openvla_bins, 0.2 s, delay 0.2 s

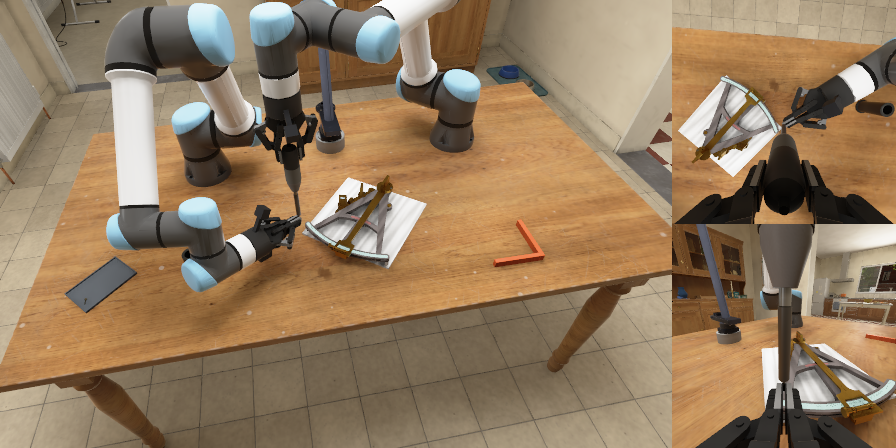R -111 -3 1063, 66 -40 64, 75 45 -48, 2. L -102 -160 922, 3 69 72, -97 21 -15, 37. Camera 1625, -3 -69 -72

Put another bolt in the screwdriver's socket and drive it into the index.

128 128 128 128 128 128 0 128 129 128 128 109 108 80
